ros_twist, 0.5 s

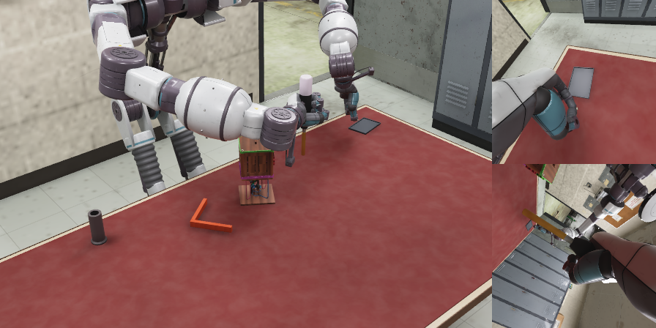R 826 19 426, 25 97 -4, -97 25 -1, 0, tips 48 80 126, 30 49 82, 7 48 82. L 477 518 72, 35 -8 -93, 68 -66 31, 0, tips 24 -50 133, 28 -65 135, 9 -56 79. Base. Camera 1909 -1136 1180, -67 53 -51, 63 78 -2

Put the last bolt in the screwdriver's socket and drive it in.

right_twist: {linear: {x: 0.000, y: 0.000, z: 0.000}, angular: {x: 0.00, y: 0.00, z: 0.00}}
right_gripper: {position: 0.000}
right_thumb: {thumb_x: 0.000, thumb_y: 0.000, thumb_z: 0.000}
right_index: {index_x: 0.000, index_y: 0.000, index_z: 0.000}
right_middle: {middle_x: 0.000, middle_y: 0.000, middle_z: 0.000}
left_twist: {linear: {x: 0.090, y: -0.152, z: 0.034}, angular: {x: -0.31, y: -0.48, z: -0.41}}
left_gripper: {position: 0.000}
left_thumb: {thumb_x: 0.000, thumb_y: 0.000, thumb_z: 0.000}
left_index: {index_x: 0.000, index_y: 0.000, index_z: 0.000}
left_middle: {middle_x: 0.000, middle_y: 0.000, middle_z: 0.000}
cmd_vel: {linear: {x: 0.000, y: 0.000}, angular: {z: 0.000}}
